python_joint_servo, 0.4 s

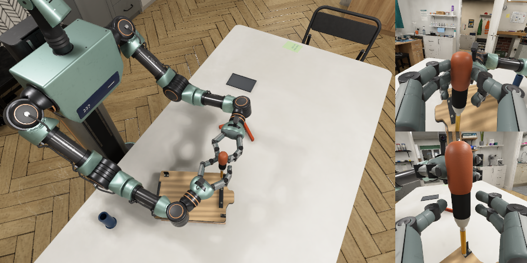R joints 37 -3 57 88 -77 4, 650 19 216, 19 98 3, 98 -19 -1, 44, tips 0 -31 145, 12 30 147, -12 30 147. L joints 39 3 63 91 -83 13, 651 34 266, 16 -99 0, -99 -16 2, 27, tips 0 22 144, 12 -22 146, -12 -22 146. Torso joints 671. Base. Camera 831 -374 1088, -32 46 -83, 86 51 -5
right.servo_j([0.645, -0.051, 0.987, 1.545, -1.350, 0.068])
right.gripper.move(0.044)
right.move_thumb(0.000, -0.031, 0.145)
right.move_index(0.012, 0.030, 0.147)
right.move_middle(-0.012, 0.030, 0.147)
left.servo_j([0.687, 0.055, 1.094, 1.592, -1.443, 0.225])
left.gripper.move(0.027)
left.move_thumb(0.000, 0.022, 0.144)
left.move_index(0.012, -0.022, 0.146)
left.move_middle(-0.012, -0.022, 0.146)
torso.move(0.671)
base.move(0.000, 0.000, 0.000)

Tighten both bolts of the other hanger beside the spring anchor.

right.servo_j([0.644, -0.052, 0.989, 1.544, -1.350, 0.069])
left.servo_j([0.686, 0.055, 1.096, 1.593, -1.443, 0.226])
left.gripper.move(0.012)
left.move_thumb(0.000, -0.010, 0.127)
left.move_index(0.012, 0.002, 0.137)
left.move_middle(-0.012, 0.003, 0.135)
